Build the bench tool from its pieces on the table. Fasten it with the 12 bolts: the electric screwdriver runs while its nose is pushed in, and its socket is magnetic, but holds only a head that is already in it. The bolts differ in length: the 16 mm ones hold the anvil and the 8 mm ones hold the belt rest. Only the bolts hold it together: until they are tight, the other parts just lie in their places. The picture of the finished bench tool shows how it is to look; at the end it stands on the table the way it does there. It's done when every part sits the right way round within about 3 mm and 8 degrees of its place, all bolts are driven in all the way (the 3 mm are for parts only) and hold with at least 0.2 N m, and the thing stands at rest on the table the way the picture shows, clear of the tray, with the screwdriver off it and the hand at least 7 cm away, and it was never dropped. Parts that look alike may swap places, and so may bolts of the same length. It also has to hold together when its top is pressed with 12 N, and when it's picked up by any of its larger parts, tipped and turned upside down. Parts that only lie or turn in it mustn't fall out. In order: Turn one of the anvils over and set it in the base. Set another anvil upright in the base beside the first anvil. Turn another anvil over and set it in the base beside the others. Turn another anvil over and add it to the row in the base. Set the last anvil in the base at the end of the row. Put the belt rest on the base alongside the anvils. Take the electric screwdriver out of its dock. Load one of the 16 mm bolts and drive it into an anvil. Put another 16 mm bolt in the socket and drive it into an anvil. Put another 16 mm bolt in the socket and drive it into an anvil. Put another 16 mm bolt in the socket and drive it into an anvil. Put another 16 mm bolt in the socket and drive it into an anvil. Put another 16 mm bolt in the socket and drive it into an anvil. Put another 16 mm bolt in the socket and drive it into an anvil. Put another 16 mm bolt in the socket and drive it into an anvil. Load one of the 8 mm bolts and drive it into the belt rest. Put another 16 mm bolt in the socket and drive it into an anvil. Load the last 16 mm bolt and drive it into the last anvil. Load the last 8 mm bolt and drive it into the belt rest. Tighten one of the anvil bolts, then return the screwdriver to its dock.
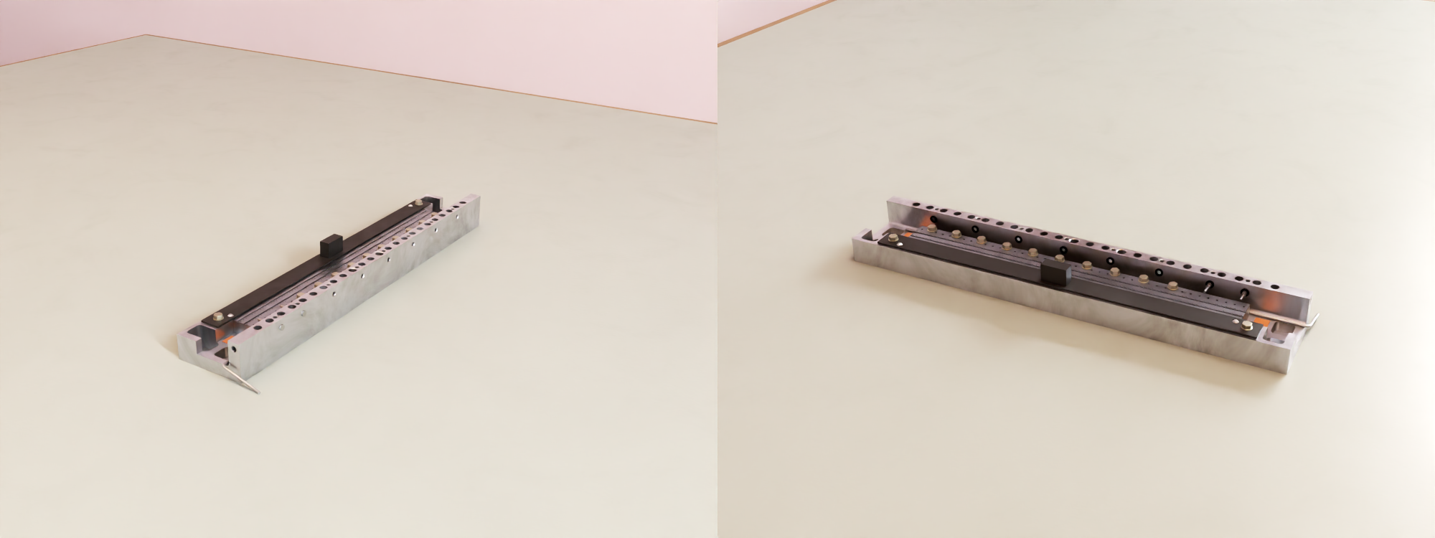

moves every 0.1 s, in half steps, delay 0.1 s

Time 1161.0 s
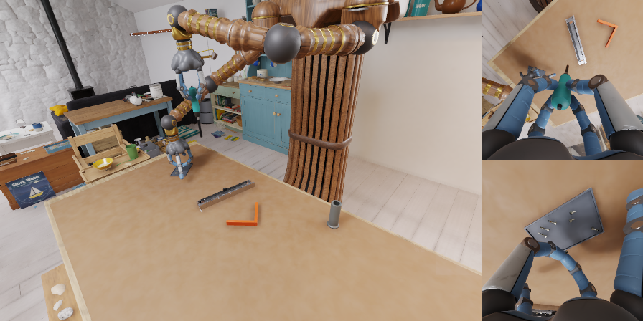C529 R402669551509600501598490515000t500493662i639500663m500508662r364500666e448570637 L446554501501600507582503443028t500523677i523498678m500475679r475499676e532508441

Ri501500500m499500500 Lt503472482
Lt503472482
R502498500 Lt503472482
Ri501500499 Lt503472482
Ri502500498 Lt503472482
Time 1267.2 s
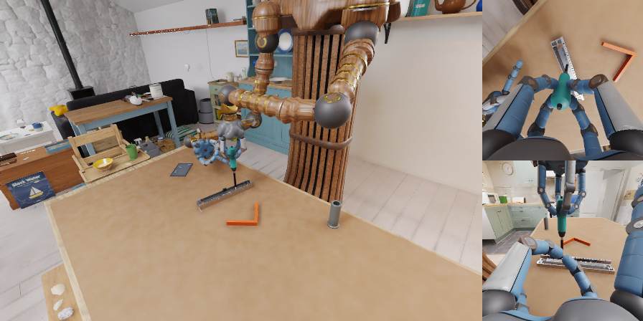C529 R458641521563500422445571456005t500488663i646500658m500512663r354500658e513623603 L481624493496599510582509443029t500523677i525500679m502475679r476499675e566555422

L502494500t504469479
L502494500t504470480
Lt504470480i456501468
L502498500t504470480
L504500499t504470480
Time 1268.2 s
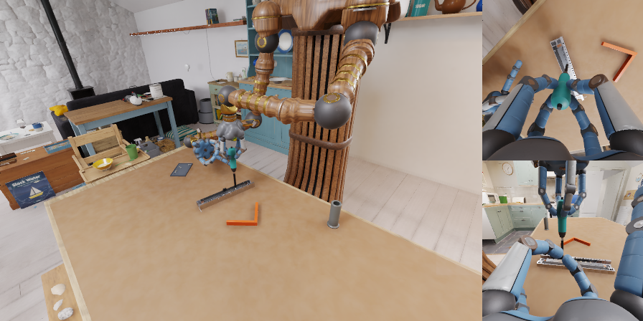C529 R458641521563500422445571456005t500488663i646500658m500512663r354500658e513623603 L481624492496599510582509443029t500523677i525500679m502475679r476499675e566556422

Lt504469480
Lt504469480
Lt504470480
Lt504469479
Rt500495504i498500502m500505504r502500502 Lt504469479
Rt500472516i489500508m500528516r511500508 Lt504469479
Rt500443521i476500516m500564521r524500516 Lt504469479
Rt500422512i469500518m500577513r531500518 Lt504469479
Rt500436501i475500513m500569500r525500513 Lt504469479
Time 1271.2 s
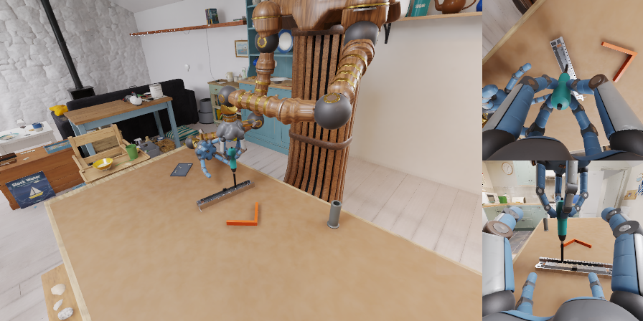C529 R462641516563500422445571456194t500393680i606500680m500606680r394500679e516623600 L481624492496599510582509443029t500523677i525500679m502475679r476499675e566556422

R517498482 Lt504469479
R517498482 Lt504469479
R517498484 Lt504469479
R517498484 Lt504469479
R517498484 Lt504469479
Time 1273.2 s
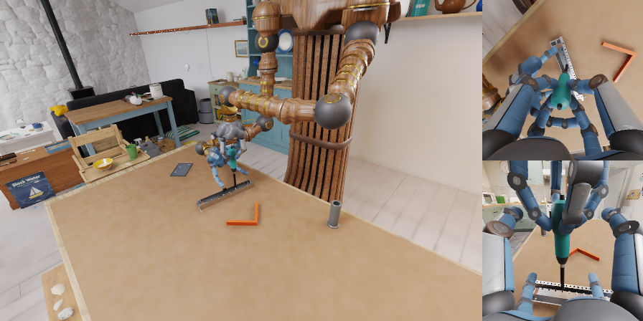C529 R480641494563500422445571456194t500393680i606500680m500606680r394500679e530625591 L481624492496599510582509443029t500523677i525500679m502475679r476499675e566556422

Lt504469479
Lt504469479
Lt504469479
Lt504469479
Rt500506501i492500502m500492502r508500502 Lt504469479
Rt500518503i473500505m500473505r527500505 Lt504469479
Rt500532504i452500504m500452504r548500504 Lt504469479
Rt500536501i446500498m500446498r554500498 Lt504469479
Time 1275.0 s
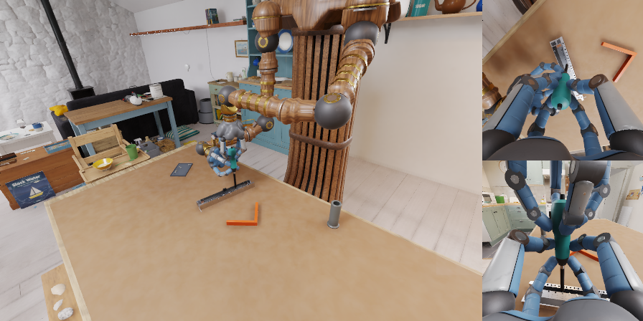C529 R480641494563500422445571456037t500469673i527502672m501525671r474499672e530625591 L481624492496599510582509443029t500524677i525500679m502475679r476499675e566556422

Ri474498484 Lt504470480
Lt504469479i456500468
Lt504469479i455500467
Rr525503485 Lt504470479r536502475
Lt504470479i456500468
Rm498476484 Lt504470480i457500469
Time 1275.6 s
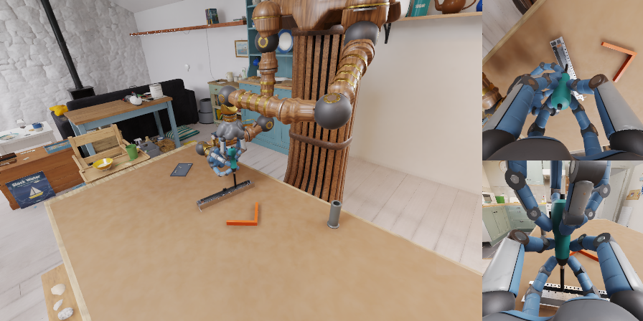C529 R480641494563500422445571455037t500469673i527502672m501525671r474499672e530625591 L481624492496599510582509443029t500524677i525500679m502475679r476499675e566556422

Lt504470479i456500468
R504500499 L502500502t504470480
R504502499r525504484 L502504502t504470480
R504504499t500515493 L502504502t504470480
R504504499 L502504500t504470480
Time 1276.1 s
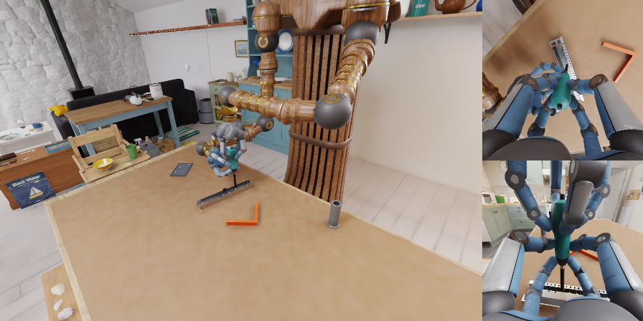C529 R480641494563500422445570455037t500469673i527502672m501525671r474499672e530625591 L481625492496599510582509443029t500524677i525500679m502475679r476499675e566556422

R504504499 Lt504470479
R504504499m498475484 L502500502t504470479
R504504501 L500500502t504469480
R502504502r525505484 L500500502t504469479
R504506499 L502500500t504470479
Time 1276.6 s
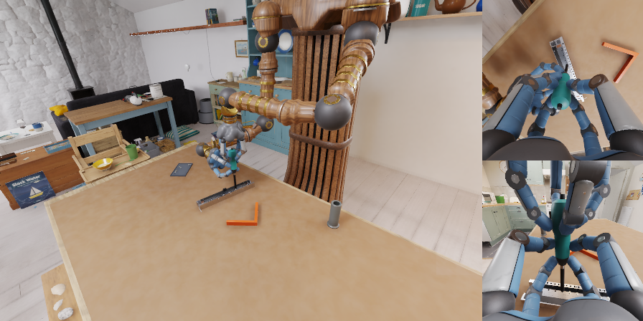C529 R480643494563500422445570455037t500469674i527502672m501525671r474499672e530625591 L481626492496599510582509443029t500523677i525500679m502475679r476499675e567557422

R504508499 L502502500t504470479
Rm497476484 Lt504470479
R504506499 L500500500t504470479
Rr524506485 L500502500t504470479
Lt504470480i456500469
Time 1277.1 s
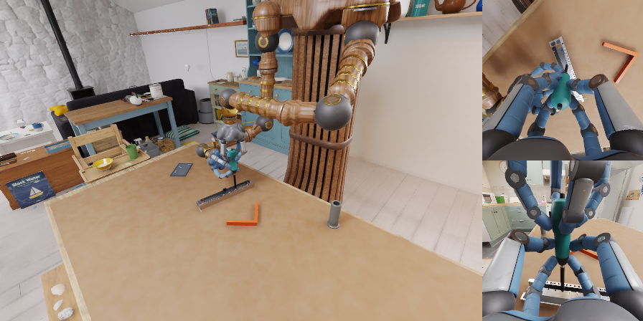C529 R480644494563499422445571455037t500469674i527502672m502525671r475498671e529625591 L481627492496599510582509443029t500524677i525500679m502475679r476499675e567557422

Rt500514493m496476484r524507485 L502502502t504470480i457500469
R504504499 Lt504470480
Lt504470479i456500468
R502504500m495476484 L500502502t504470480
Rr524508485 Lt504470479
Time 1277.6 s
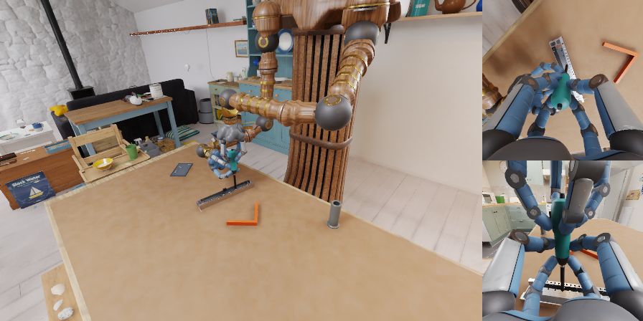C529 R480644494563499422445571455037t500469674i527502672m502525671r475498671e529625591 L481627492496599510582509443029t500524677i525500679m502475679r476499675e567557422

R504504501 L502502502t504470480
L502502502t504470480
R504504499 Lt504470480i457500469
L500504500t504470480
R502506500 Lt504470479i456500468
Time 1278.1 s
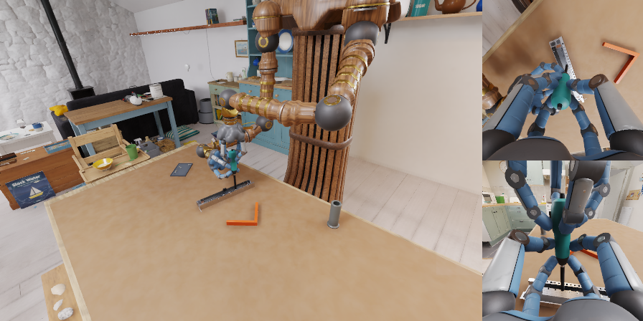C529 R480644494563499422445570455037t500469674i527502672m502525671r475498671e529625591 L481628492496599510582509443029t500524677i525500679m502475679r476499675e567557422

Rr523509485 Lt504470480i457500469
Rm494476484 Lt504470480
Rt500513494 Lt504470480
Lt504470480i456500469
L502502502t504470480
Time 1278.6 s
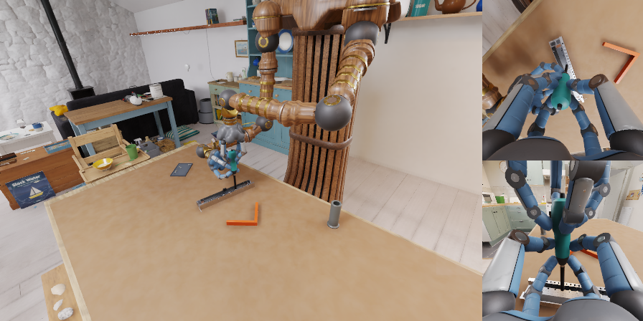C529 R480645494563499422445571455037t500469674i527502672m502524671r475498671e529625592 L481628492496599510582509443029t500523677i525500679m502475679r476499675e567557422

R504504501m494475483 Lt504470480
Rr523510484 L502504502t504470480
Ri474497484r523510485 Lt504470480i457500469
R504504499m493475483 Lt504470480
Rt501513494 Lt504470480
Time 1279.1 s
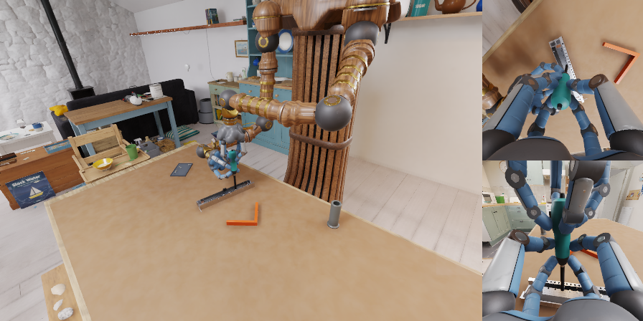C529 R480645494563499422445571455037t500469674i527502672m502524671r475498671e529625592 L481628492496599510582509443029t500523677i525500679m502475679r476499675e567558422

R502506500t501513494r523511485 Lt504470480i456500469
Rt501513494 Lt504470480
R504504501t501513494 Lt504470480
Rt501513494 Lt504470480
Rt501513494 L500504502t504470480i457500470
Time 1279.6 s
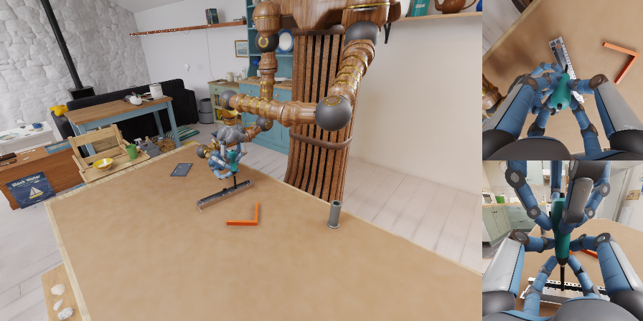C529 R480645494563499422445571455037t500468674i527502672m502524671r475498671e529625592 L481628492496599510582509443029t500524677i525500679m502475679r476499675e567558422

R502504500t501513494 Lt504470480i457500469
Rt501512494m492475483r523512485 Lt504470480
R504506501t501512494 L502502502t504470480i456500469
Rt501512494i474496483m492475482 L502502502t504470480
R504504499t501512494 Lt504470480
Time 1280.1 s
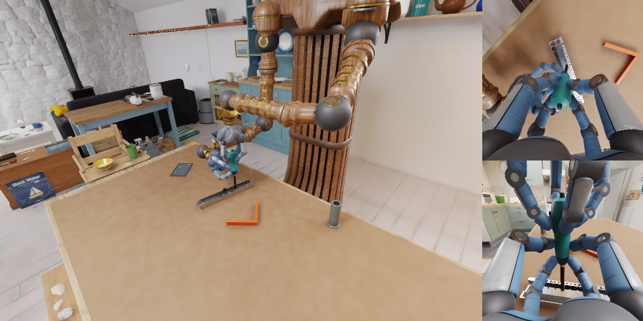C529 R480645494563499422445571455037t500468674i527502672m502524671r475498671e529625592 L481628492496599510582509443029t500524677i525500679m502475679r476499675e567558422

Rt501512494 L500504500t504470480i457500469
Rt501512494 Lt504470480
R504504501t501512494 Lt504470480i457500470
R504506501t501512494m491474482r524513484 Lt504470480i457500469
Rt501512494 Lt504470480
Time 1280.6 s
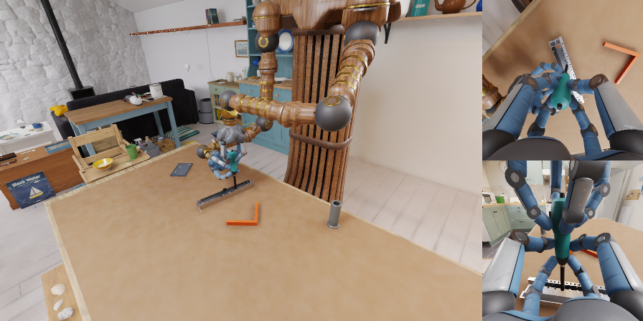C529 R480646494563499422445571455037t500468674i527502672m502524671r475498671e529625592 L481629492496599510582509443029t500524677i525500679m502475679r477499675e567558423

Rt501512495 Lt504470480
Rt501512494 Lt504470480
Rt501511494 L502504502t504470480i455501467
Rt501511494 Lt504470480i456501468
Rt501511494r523514484 Lt504470480i457501469
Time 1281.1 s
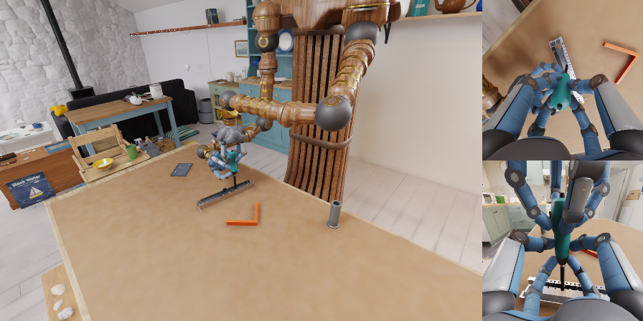C529 R480646494563499422445571455037t500468674i527502672m502524671r475498671e528625592 L481629492496599510582509443029t500524677i525500679m502475679r476499675e567558423

Rt501511495m490474481 Lt504470480
Rt501511495 Lt504470480i456501469
Rt501511495 Lt504470480
Rt501511495 Lt504470480
Rt501511495 Lt504470480
Rt501511495i474495483 Lt504470480
Rt501511495 Lt504470480e563802720
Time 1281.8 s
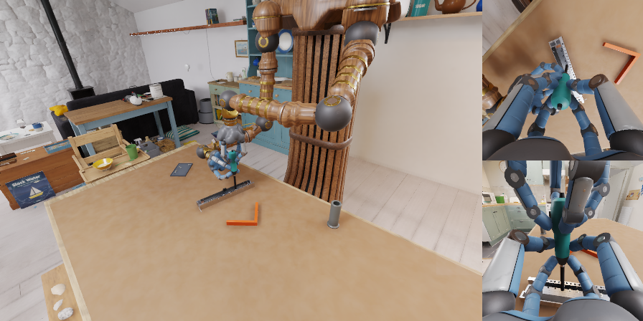C529 R480646494563499422445571455037t500468674i527502672m502524671r475498671e529625592 L481629492496599510582509443029t500524677i525500679m502475679r476499675e567558423

Rt501511495m489474481r523515484 Lt504470480
Rt500517491i476498487m498480488r522502487 Lt504469480i455500467m500542470
L519510486t500469481i456499466m499544466r539499473
Ri476497487
hold
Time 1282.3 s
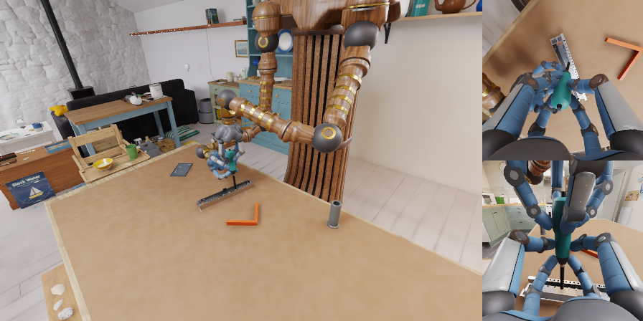C529 R479646494563499422445571455035t500470673i528503672m503524670r476497671e528625592 L480628493496599510581509441029t500524677i524500679m501476680r476500676e572588442

Rt500515492i474497485 Lt500470481i456501466
Ri473497484
Ri474497484 L502504500500500500500i456500467
Rr520503488 L502504502
R502502502m495480488
Li456499466m499543467r539500473
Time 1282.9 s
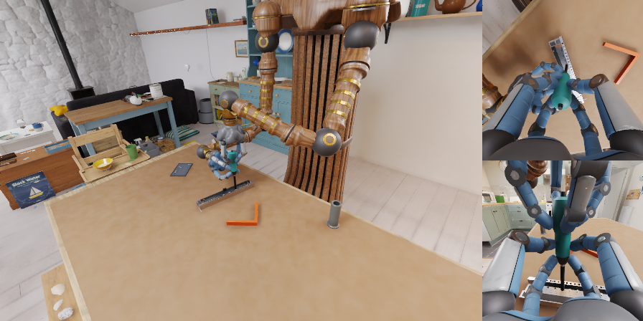C529 R480646493563500422445570455034t500470673i528503672m504524670r477497671e529625592 L481629492496599510582509443029t500524678i524500679m501476679r476501676e575596450

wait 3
Lm498543467
hold
hold
Lr539501473
Li456498466
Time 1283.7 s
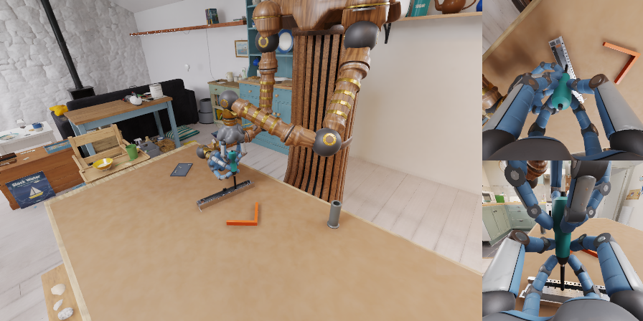C529 R480646493563500422445570455034t500470673i528503672m504524670r477497671e529625592 L481629492496599510582509443029t500524678i524500679m500476679r476501676e575596450

hold
Rr519504488
Ri474497483
hold
hold
Rm494480488
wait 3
Lm498543467
hold
hold
Ri473497483 Lr539502473
Rt500514492i475498484m496481488r518504489
Rt500507496i487499493m497491495r509502495 Li456497466
Rt500499500i499500500m500499500r500500501 Li456497467m497543468
Ri501500500m500501500r499500500 Lt500469480
Rt500499500i501500500m500501500r498500500
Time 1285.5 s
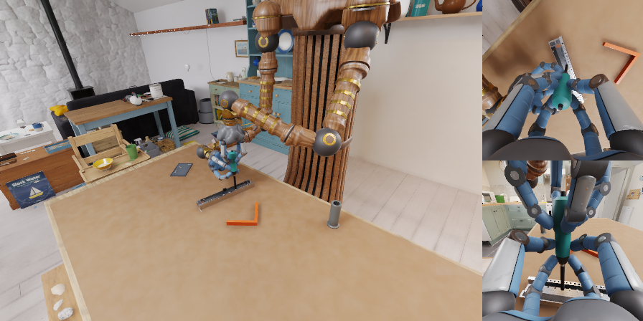C529 R480646494563500422445570455036t500469673i529503673m504524671r476497671e528625592 L481629492496599510582509443029t500524678i524499679m499476679r476502676e575596450

Rt500498500i501499499m499502500r497501500 Li457498467
Rt500497500i502499499m499503500r496501501 Lm499543468
Rt500497500m498503500 Li457499467r540500473
Rt500499500r498500500
Rt500501500m500501500
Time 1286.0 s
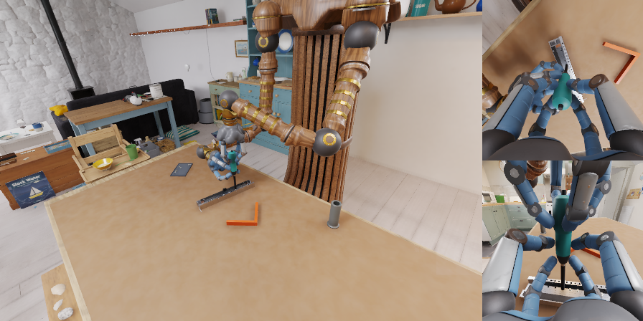C529 R480646493563500422445571455043t500465673i533503672m504528671r473497671e529625592 L481628492496599510582509443029t500524678i524498679m498476679r475502676e575596450

hold
Lm500543468
Rt500501500i499499500m500499500
R499498504t500499500i500499500m500501500r499500500
R492500512t500501500i499499500m500499500r501500500
R483500524t500493502i507498503m499510503r490501503
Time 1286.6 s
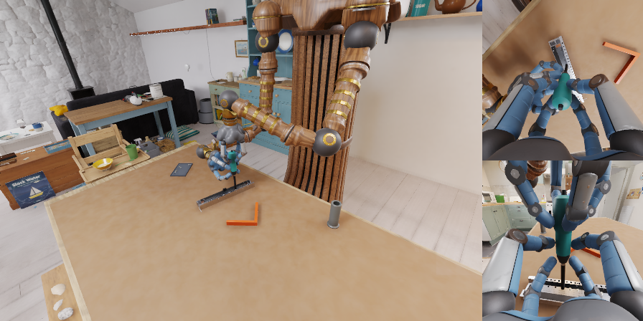C529 R480646494563500422445571456043t500466673i533503672m504528671r471497671e529625592 L481628492496599510582509443029t500524678i524499679m499476679r475502676e575596450

R475498536t500493504i508498505m498511506r489502506
R465496548t500487504i514499505m497518506r482502506 Li457500467
R457496558t500492503i508499503m498510504r490501504 Lr540500472
R455498559t500491502i510499502m498511502r489501502
R460498551t500496501i504499501m499505501r495501501
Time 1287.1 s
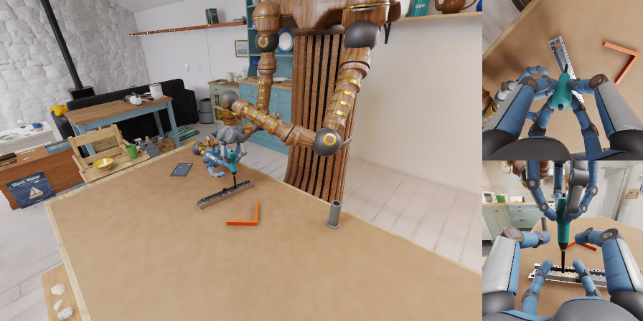C529 R470646506562500422445571456072t500454678i545501678m501545678r455499678e523624595 L481628492496599510582509443029t500524678i524499679m499476679r475502676e575596450

R470498541t500494501i507500501m499508501r492501501
R476498532t500495500i506500500m500506500r494500500
R486500519m500505500r495500500
hold
hold
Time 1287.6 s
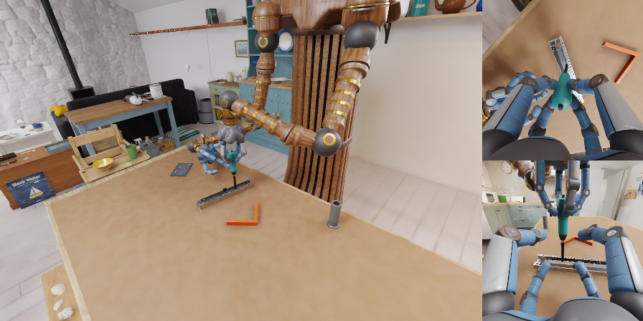C529 R463646515563500422445571456088t500446679i554500679m500554678r446500679e517623599 L481628492496599510582509443029t500524678i524499679m499476679r475502676e575596450

R504498499 Lr540499472
hold
hold
Lr540500472
hold
hold
Li457500468
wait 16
Lm500543469
hold
hold
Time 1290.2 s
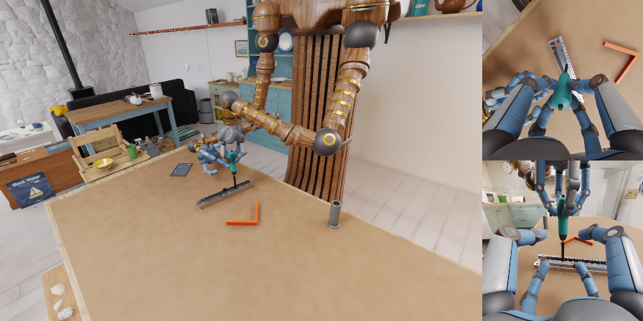C529 R463646515563500422445571456090t500446679i555500679m500554678r445500679e516623599 L481628492496599510582509443029t500524678i524499679m499476679r476501676e575596450

hold
hold
hold
hold
hold
hold
hold
hold
Li457499468m499543469
hold
hold
hold
hold
Lr540500471
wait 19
Rt500499500i501500500r499500500
Rt500492503i514500503m500508503r486500503
Rt500479504i542500503m500526504r458500503
Rt500461503i565500494m500543502r435500494
Rt500455498i566500482m500544498r434500482
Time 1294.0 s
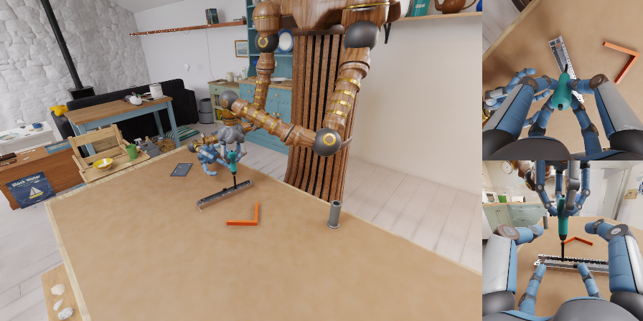C529 R463646515563500422445571456121t500430682i582500683m500571683r418500683e516623599 L481628492496599510582509443029t500524678i524499679m499476679r476501676e575596450

Rt500470497i549500477m500531496r451500477
Rt500484496
Rt500493498i514500490r486500490 Lr541500471
Rr494500496
Rt500500499r497500498
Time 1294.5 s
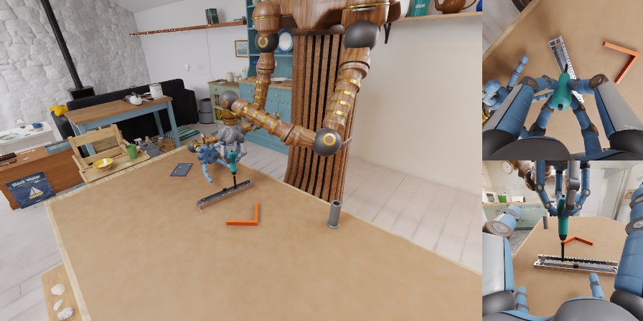C529 R463646515563500422445571456196t500389679i645500659m500609679r355500658e516623599 L481628492496599510582509443029t500524678i524499679m499476679r476501676e575596450

Rt500502500
hold
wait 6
R498496502501498504500t500505500m500495500 L504500501
R491490506499498513500 L504494501e498490488
R482484510499498523500t500505500m500492500 L504486499e494482481
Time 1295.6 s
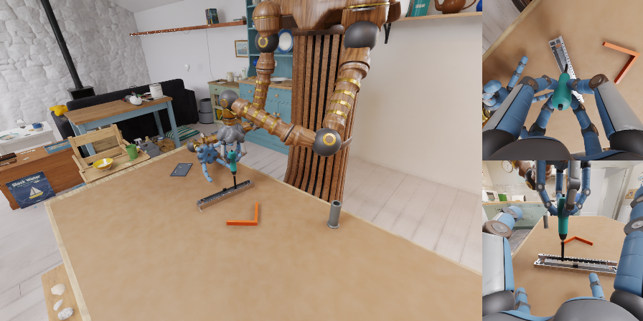C529 R462646515563501423444569455194t500394679i646500658m500606679r355500658e516623599 L481628492496599510582509443029t500524678i524499679m499476679r476501676e574596450

R470480514499498533500t500503500m500497499 L504478499i458500468e491478477
R464480516499496541500t500507500m500493499 L504462501t500469479m500542469e485466468
R463482518497494546500t500510500m500491500 L504446499r541499470e478444454
R461484520498492547500t500509500m500492500 L500430500e469422441
R459488521498490547500t500507500m500490500e459486527 L494412501e459398433
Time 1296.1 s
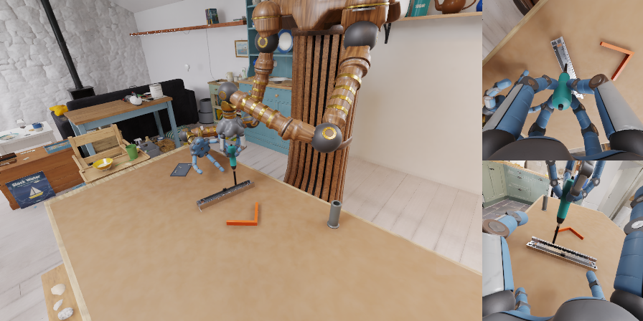C529 R454642519562520424427548452174t500403679i646500658m500596679r355500658e510622602 L481621492496599510582509443029t500524678i524499679m499476679r476501676e571587442

R459490521497488546500t500506500m500488500 L485404505r541500470e450392445
R457494521499486545500t500506500m500488500 L470404511
R459496521499484545500t500506500m500488500 L458408513i458499469e437432501
R459496521499482545500t500507500m500495500e455480530 L452408512
R459496519501482545500t500507500m500493500e450474543 L450410513
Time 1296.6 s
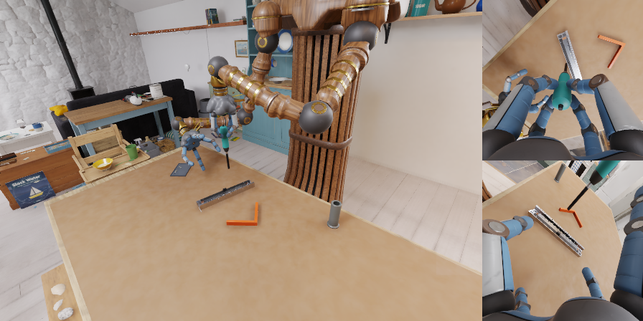C529 R440642525557547432421508440144t500415679i646500658m500578679r355500658e499618609 L473595494496599510582509443029t500524677i524499679m499476679r476501676e557564432

R461498520501480543500t500508500m500490500e448470552 L452414512e443424510
R463500520502478540500t500508500m500488500e447466556 L451416510e447406503
R463502520502478540500t500508500m500488500e445460557 L447416511e447408511
R461506520502476540500t500507500m500488500 L445416512e452402516
R459508521504474538500t500509500m500489500 L452420512m499542470e460392513
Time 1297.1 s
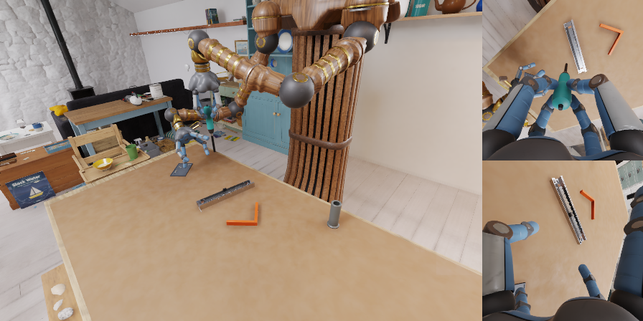C529 R428643531547568444438480424118t500427679i646500658m500564679r355500658e486610622 L458572498497599510582508443029t500524677i524499679m499476679r476501676e542541435

R461508518506472538500t500511500m500488500 L461428510e471392508
R461506518508470537500t500512500m500489500 L471442508e478410511
R461506518507468535500t500512500m500493500 L477452507e483432514
R461508517509468535500t500513500m500494500e456468515 L482464504
R461510517509468535500t500513498m500492495 L490476502
